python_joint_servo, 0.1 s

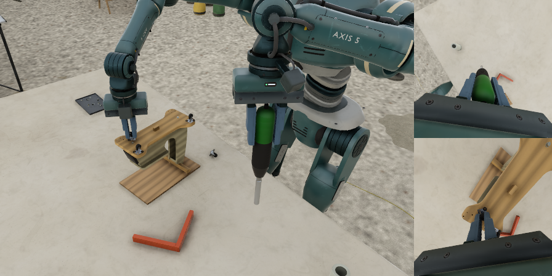R joints 105 19 -132 66 -59 64 155, 575 -176 206, -1 0 -100, -86 51 1, 8. L joints 110 44 -92 87 96 -104 97, 510 264 424, 7 12 -99, 82 -58 -1, 34. Torso joints 462. Base. Camera 896 612 800, -48 -64 -60, -80 60 0
right.servo_j([1.825, 0.336, -2.311, 1.156, -1.028, 1.113, 2.699])
right.gripper.move(0.008)
left.servo_j([1.923, 0.764, -1.599, 1.518, 1.674, -1.824, 1.697])
left.gripper.move(0.034)
torso.move(0.462)
base.move(0.000, 0.000, 0.000)

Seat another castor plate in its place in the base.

right.servo_j([1.812, 0.377, -2.219, 1.166, -1.104, 1.175, 2.482])
right.gripper.move(0.000)
left.servo_j([1.933, 0.759, -1.595, 1.508, 1.679, -1.835, 1.693])
left.gripper.move(0.000)
torso.move(0.457)
